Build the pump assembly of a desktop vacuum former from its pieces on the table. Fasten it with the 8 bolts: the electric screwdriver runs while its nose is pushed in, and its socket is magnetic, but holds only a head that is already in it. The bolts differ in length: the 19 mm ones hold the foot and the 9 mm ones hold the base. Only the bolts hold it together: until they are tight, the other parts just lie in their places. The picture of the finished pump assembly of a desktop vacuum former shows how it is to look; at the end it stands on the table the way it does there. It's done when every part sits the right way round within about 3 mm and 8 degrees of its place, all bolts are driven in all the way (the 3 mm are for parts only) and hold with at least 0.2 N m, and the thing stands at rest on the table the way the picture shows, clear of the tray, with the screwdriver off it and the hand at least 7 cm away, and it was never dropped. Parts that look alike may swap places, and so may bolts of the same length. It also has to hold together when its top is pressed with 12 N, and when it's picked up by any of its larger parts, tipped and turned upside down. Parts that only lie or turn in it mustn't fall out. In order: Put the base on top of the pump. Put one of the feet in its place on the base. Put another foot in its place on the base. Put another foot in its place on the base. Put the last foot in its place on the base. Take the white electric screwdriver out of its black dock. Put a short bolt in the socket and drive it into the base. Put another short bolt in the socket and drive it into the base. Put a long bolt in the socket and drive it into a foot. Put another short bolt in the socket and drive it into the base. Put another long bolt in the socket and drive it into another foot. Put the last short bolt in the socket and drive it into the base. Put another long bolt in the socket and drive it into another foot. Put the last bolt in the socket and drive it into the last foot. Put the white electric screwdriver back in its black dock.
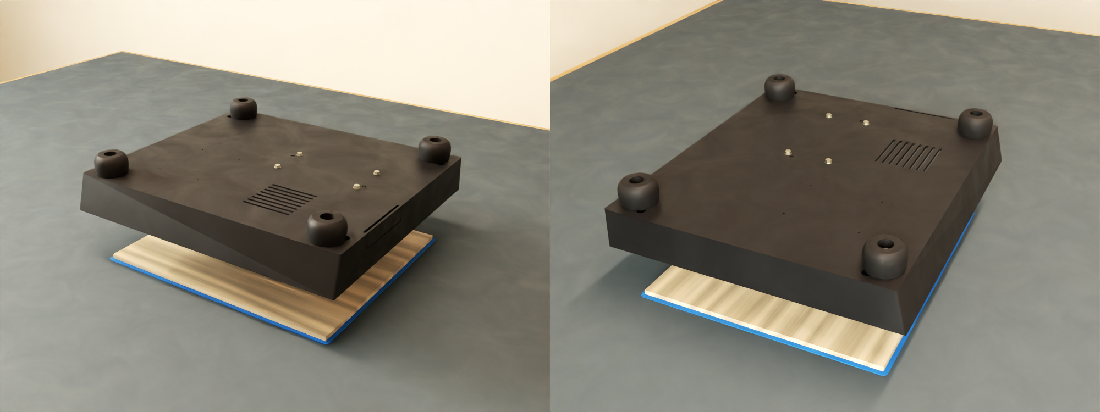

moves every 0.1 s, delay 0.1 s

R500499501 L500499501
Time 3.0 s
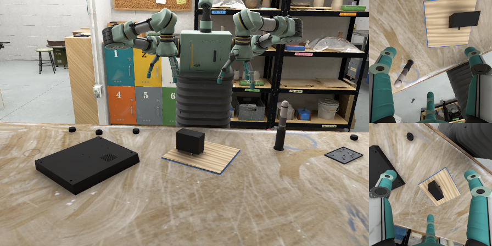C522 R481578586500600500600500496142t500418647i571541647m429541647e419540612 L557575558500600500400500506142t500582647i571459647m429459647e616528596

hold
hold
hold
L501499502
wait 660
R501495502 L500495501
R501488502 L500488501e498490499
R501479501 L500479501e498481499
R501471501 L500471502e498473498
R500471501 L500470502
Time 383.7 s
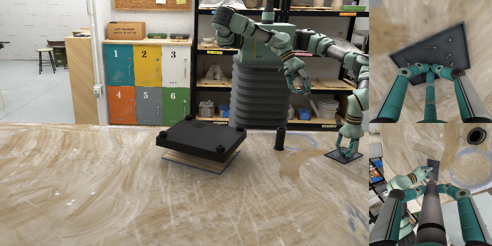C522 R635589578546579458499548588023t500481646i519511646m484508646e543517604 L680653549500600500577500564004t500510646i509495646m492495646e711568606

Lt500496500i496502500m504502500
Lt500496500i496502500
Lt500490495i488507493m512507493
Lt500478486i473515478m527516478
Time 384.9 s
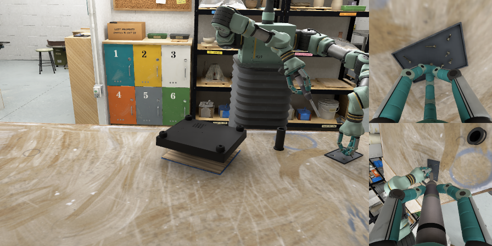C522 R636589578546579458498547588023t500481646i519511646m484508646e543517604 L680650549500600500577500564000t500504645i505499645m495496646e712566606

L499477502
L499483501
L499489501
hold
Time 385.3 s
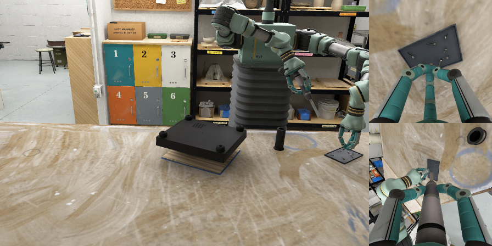C522 R635589578546579458499548588023t500481646i519511646m484508646e543517604 L680643549500600500577500564000t500504645i505499645m495496646e714562607

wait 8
Rt501529481
Rt501529481
Rt501529481
Rt501529481
Rt501529481
Rt501529481
Rt501529481
Rt501529481
Rt501529481
Rt501529481
Rt501529481
Rt501529481i461477466
Rt501529481
Rt501529481
Rt501529481
Rt501529481
Rt501529481
Rt501529481
Rt501529481m538482469
Rt501529481
Rt501529481
Rt501529481
Rt501529481
Rt501529481
Rt501529481
Rt501529481
Rt501529481
Rt501529481
Rt501529481
Rt501529481
Rt501529481
Rt501529481
Rt501529481
Rt501529481
Rt501529481
Rt501529481
Rt501529481
Rt501529481
Rt501529481
Rt501529481
Rt501529481
Rt501529481
Rt501529481
Rt501529481
Rt501529481
Rt501529481
Rt501529481
Rt501529481
Rt501529481
Rt501529481
Rt501529481
Rt501529481
Rt501529482
Rt501529482
Rt501529481
Rt501529481
Rt501529481
Rt501529482
Rt501529482
Rt501529482
Rt501529481
R499497501500501500500t501529481 L498496502501498501500
R499496501t501529482 L494492503503495503500
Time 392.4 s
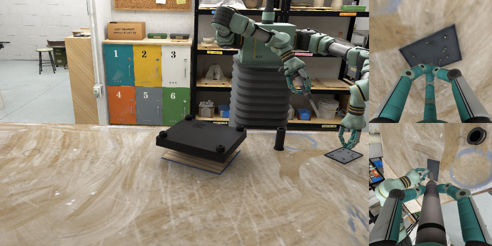C522 R635589578546579458499547588023t500481646i519511646m484508646e543517604 L680642549500600500577500564000t500504645i505499645m495496646e714561607

R499493500502503498500t501529482 L488483504507489506500
R500491500503505497500t501529482 L481473505511482509500
R501487499504507496500t501529482 L474463507517473512500
R502484498505509495500t501529482 L467455509522467515500
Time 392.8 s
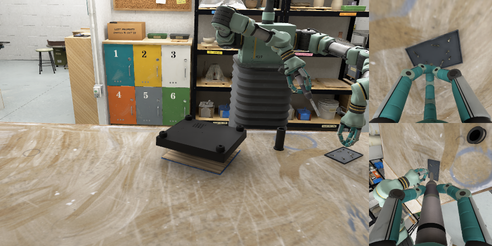C522 R636587577545579458501546589023t500481646i519511646m484508646e543517605 L677639549495600506570499571000t500504645i505499645m495496646e713560606

R504483497505511494500t501529482 L465453510525465515500
R505484495505511493500t501529482 L467455509525467513500
R507491494505510494500t501529482e505503499 L473463508522474510500
R507499494t501529482 L480472506517481506500
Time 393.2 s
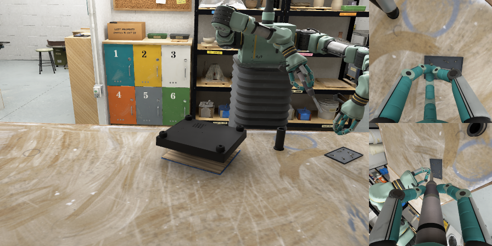C522 R637583576546578458514541590023t500481646i519511646m484508646e543516605 L667625552475594525541488590000t500504645i505499645m495496646e708557603

R506504495t501529482 L487482505511489504500
R504505497t501529482 L493489504506494502500
R502503499t501529482
Rt501529482
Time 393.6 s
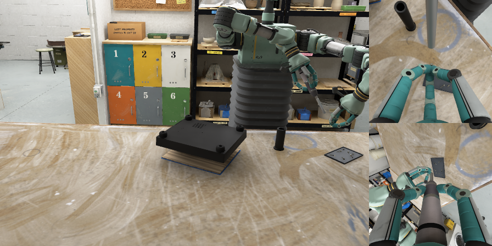C522 R639584574546578458520537591023t500481646i519511646m484508646e545518604 L662618554464587533527475593000t500504645i505499645m495496646e705556601

Rt501529482i460477466
Rt501529482
Rt501529482
Rt501529482 L499499502
Rt501529482
Rt501529482
Rt501529482
Rt501529482
Rt501529482
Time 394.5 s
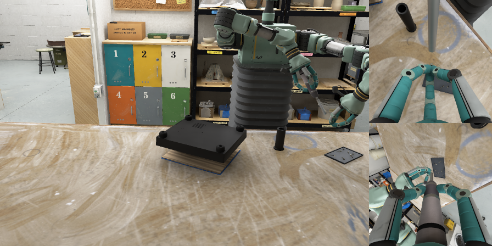C522 R639585573546578458520538591023t500481646i519511646m484508646e545518604 L661618554464587534526475593000t500504645i505499645m495496646e705556601

Rt501529482
Rt501529482
Rt501529482m538483470
Rt501529482
Rt501529482
Rt501529482
Rt501529482
Rt501529482
Rt501529482
Rt501529482
Rt501529482
Rt501529482
Rt501529482
Rt501529482
Rt501529482
Rt501529482
Rt501529482
Rt501529482
Rt501529482m537482470
Rt501529482
Rt501529482
Rt501529482
Rt501529482
Rt501529482
Rt501529482
Rt501529482
Rt501529482
Rt501529482
Rt501529482i460477465
R500500501t501529482
R503504500499501499500t501529482
R506509498499502499500t501529482
R509513496499503499500t501529482
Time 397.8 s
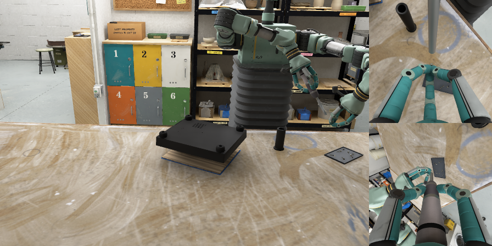C522 R640585573546578457520538590023t500481646i519511646m484508646e545519604 L661618554464587534526475593000t500504645i505499645m495496646e705556601

R509514495t501529482
R507512496t501529482
R504507498t501529482
Rt501529482
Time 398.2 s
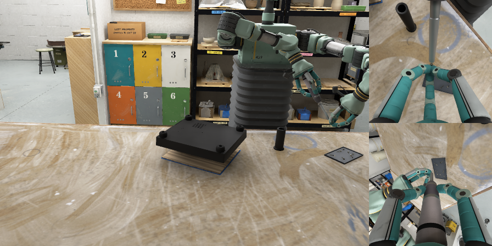C522 R643590571545577456523538590023t500481646i519511646m484508646e549523602 L662618554464587534526475593000t500504645i505499645m495496646e705556601

R500499501t501529482
Rt501529482
Rt501529482 L499498502
Rt501529482
Rt501529482
Rt501529482
Rt501529482
Rt501529482
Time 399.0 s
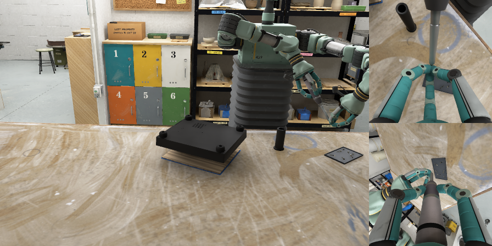C522 R643591571545577456523538590023t500481646i519511646m484508646e550524601 L661618554464587534526475593000t500504645i505499645m495496646e705556601

Rt501529482
Rt501529482
Rt501529482
Rt501529482
Rt501529482
Rt501529482
Rt501529482m537483470
Rt501529482
Rt501529482
Rt501528482
Rt501528482
Rt501529482
Rt501529482
Rt501529482
Rt501528482
Rt501528482
Rt501528482
Rt501529482
R500499500t501529482
R500500499t501528482
Rt501528482
R500500500t501528482 L499498502
Rt501528482
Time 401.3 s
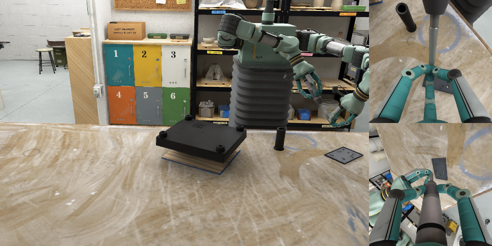C522 R644591570545577456523538590023t500481646i519511646m484508646e550524601 L661618554464587534526475593000t500504645i505499645m495496646e705556601

R499499501t501528482
Rt501528482
Rt501528482
R499498501t501528482
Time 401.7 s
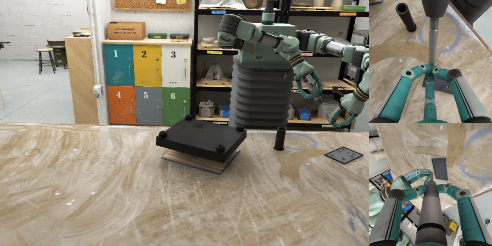C522 R644592570545577456523538590023t500481646i519511646m484508646e550525601 L661618554464587534526475593000t500504645i505499645m495496646e705556601

Rt501528482
R500498501t501528482
Rt501528482
R500498502t501528482m537483471
Rt501528482
R499499503t501528482
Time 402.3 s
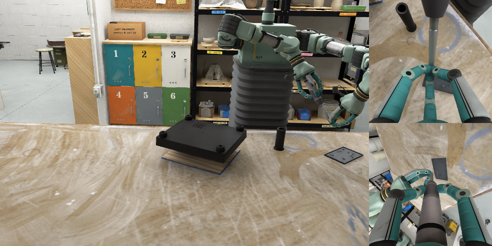C522 R644592570545577456523538590023t500481646i519511646m484508646e550525601 L662618554464587534526475593000t500504645i505499645m495495646e705556601

Rt501528482
R498499502t501528482
R498499501t501528482
R498499500t501528482
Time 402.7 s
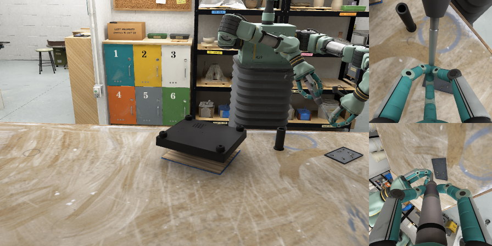C522 R644592570545577455523538589023t500481646i519511646m484508646e550525601 L661618554464587534526475593000t500504645i505499645m495496646e705556601

Rt501528482
R499498500t501528482
Rt501528483
R500498501t501528483
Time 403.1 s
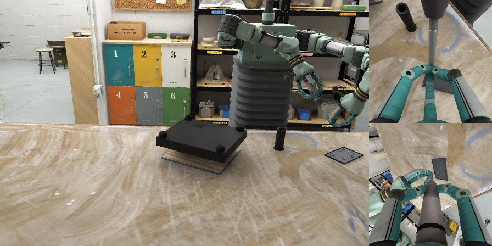C522 R644592570546577456523538590023t500481646i519511646m484508646e550525601 L661618554464587534526475593000t500504645i505499645m495495646e705556601

Rt501528483
R500499502t501528483
Rt501528482
Rt501528482
Rt501528483
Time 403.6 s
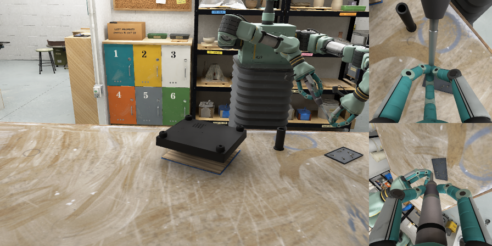C522 R644592570545577456523538590023t500481646i519511646m484508646e550525601 L661618554464587534526475593000t500504645i505499645m495495646e705556601

R499499501t501528483
Rt501528483
Rt501528482
Rt501528482
Rt501528483
Rt501528483
R499498502t501528483
R498496503t501528483
R496493504t501528483
R494490506t501528483
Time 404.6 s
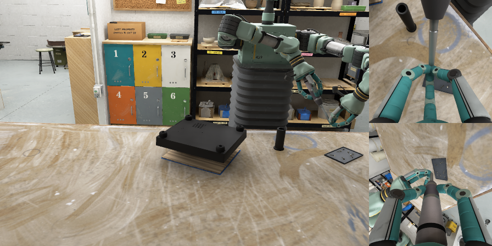C522 R644592570545577456523538590023t500481646i519511646m484508646e550525601 L661618554464587534526475593000t500504645i505499645m495495646e705556601

R492485508t501528483e493489504
R490483510t501528483
R491483510t501528483
R493487508t501528483 L499499503
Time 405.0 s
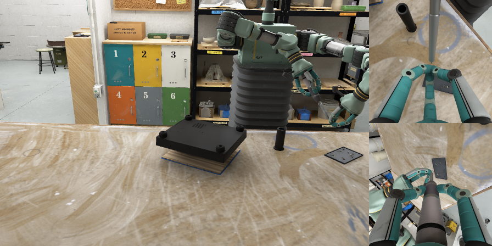C522 R642589571546577455523538590023t500481646i519511646m484508646e548522602 L661618554464587534526475593000t500504645i505500645m496495646e705556601

R495491506t501528483
Rt501528483 L499499502
R498497502t501528483
Rt501528483
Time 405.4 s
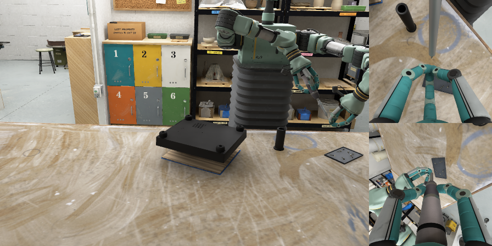C522 R641586573546577456523538590023t500481646i519511646m484508646e547520603 L661618554464587534526475593000t500504645i505500645m496495646e705556601

Rt501528483
Rt501528483
Rt501528483
Rt501528483
Rt501528482
Rt501528482
Rt501528482
Rt501528483
Rt501528482
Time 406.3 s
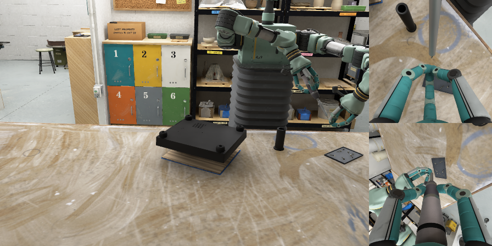C522 R641586573545577456523538590023t500481646i519511646m484508646e547520603 L661618554464587534526475593000t500504645i505500645m496495646e705556601

Rt501528482
Rt501528482
Rt501528482
Rt501528482
Rt501528482
Rt501528483
Rt501528483
Rt501528482
Rt501528482
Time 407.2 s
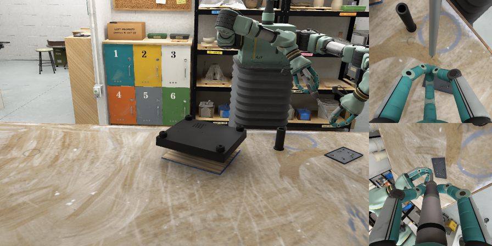C522 R641586573545577456523538590023t500481646i519511646m484508646e547520603 L661618554464587534526475593000t500504645i505500645m496495646e705556601

Rt501528483
Rt501528483
Rt501528483
Rt501528483
Rt501528483
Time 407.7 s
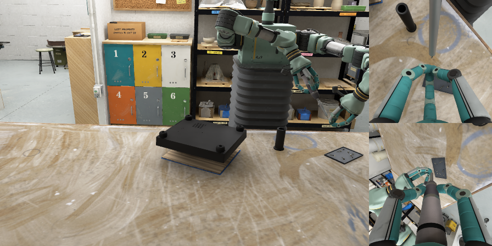C522 R641586573545577456523538590023t500481646i519511646m484508646e547520603 L661618554464587534526475593000t500504645i505500645m496495646e705556601

Rt501528483
Rt501528483
Rt501528483
Rt501528483
Rt501528483
Rt501528483
Rt501528483
Rt501528483
Rt501528483
Rt501528483
Rt502528483
Rt502528483
Rt502528483
Rt502528483
Rt502528483
Rt502528483
Rt502528483m537483472
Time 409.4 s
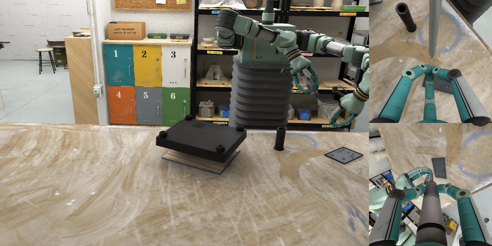C522 R641586573545577456523538590023t500481646i519511646m484508646e547520603 L661618554464587534526475593000t500504645i505500645m496495646e705556601

Rt502528483
Rt502528483
Rt502528483
Rt502528483i460477464
Rt502528483
Rt502528483
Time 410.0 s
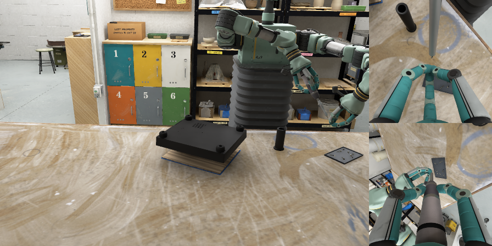C522 R641586573545577456523538590023t500481646i519511646m484508646e547520603 L661618554464587534526475593000t500504645i505500645m496495646e705556601

Rt502528483
Rt502528483
Rt502528483
Rt502528483
Rt502528483
Rt502528483
Rt502528483
Rt502528483
Rt502528483
Rt502528483
Rt502528483
Rt502528483
Rt502528483
Rt502528483
Rt502528483
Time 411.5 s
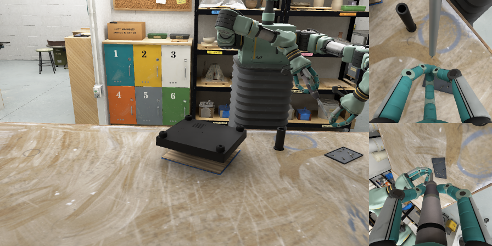C522 R641586573545577456523538590023t500481646i519511646m484508646e547520603 L661618554464587534526475593000t500504645i505500645m496495646e705556601

Rt502528483
Rt502528483
Rt502528483m537484472
Rt502528483
Rt502528483
R496498501t502528483 L501499500t500474481i468516470m532521468
R491497500501500501500t502528483 L505499497499502500500t500488491i482508486m518513485
R480496498502500502500t502528483 L508500496496507501500t500503500i500497499m499502498
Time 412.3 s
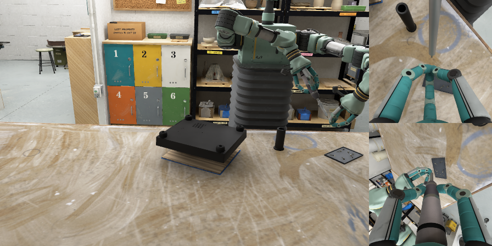C522 R640586573545577456523538590023t500481646i519511646m484508646e547520603 L662618553464587534526475593000t500504645i505500645m496495646e705556601

R466495495503500504500t502528483 L509501498493513503500t500508501i506494501m494499500
R452495493505501505500t502528483e464492511 L509502500489521505500
R440494491506500507500t502528483 L508503502487527507500
R434493490507500507500t502528483 L508504503485532508500m498499501
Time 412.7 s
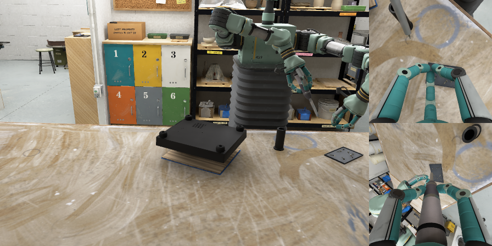C522 R630586571542581458522536591023t500481646i519511646m484508646e540518605 L665619552466588532541483590006t500512646i510495646m491495646e704556601

R430493490508500508500t502528483 L508504504484534508500
R429493489508500508500t502528483e457493520 L509504504484536508500
R429493489508500508500t502528483 L509504503484536507500
R429493488508500508500t502528483 L508504503484536507500
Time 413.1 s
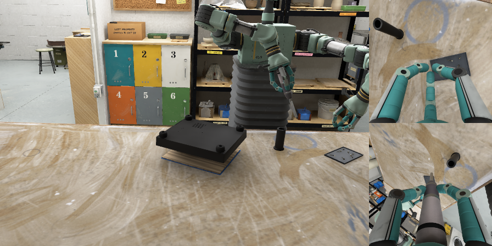C522 R608584567535587465519530594023t500481646i519511646m484508646e525516611 L668621552469591529572502569009t500512646i511494646m489494647e707556602

R429494489508500509500t502528483 L508505504485536507500
R429496488508500509500t502528483 L508505504485536507500
R429497488508500509500t502528483 L509505504486537506500
R429499488508500509500t502527483 L509505503486537506500
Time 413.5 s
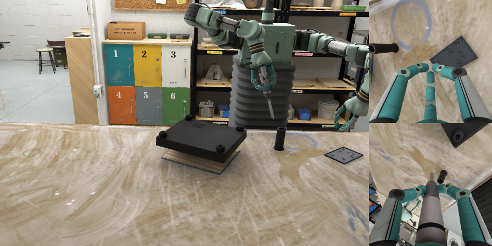C522 R585583563526593473516523596023t500481646i519511646m484508646e513514618 L671623553473593525592518535009t500512646i511494646m489494647e710555604

R428500489508500509500t502527483 L509505503486537505500
R428500489508500508500t502528483i460476464 L509505503487537505500
R428501489508500508500t502528483 L509504504487538505500
R429502489508500508500t502528483 L509504504488538504500
